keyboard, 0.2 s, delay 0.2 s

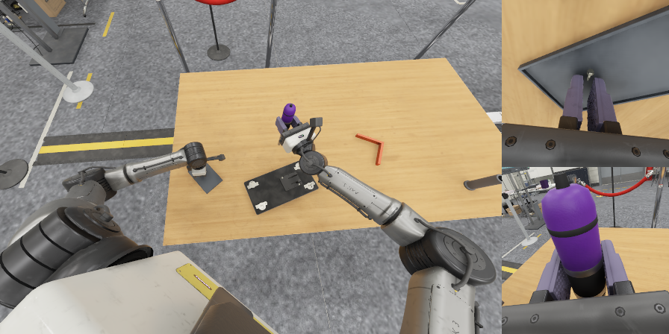R 114 463 351, -44 -3 90, 90 0 44, 36. L -232 733 267, -15 99 -2, 16 0 -99, 10. Base. Head 34 68. Camera 1515, 0 93 37, 100 0 0

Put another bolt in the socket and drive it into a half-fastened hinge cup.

R> x36
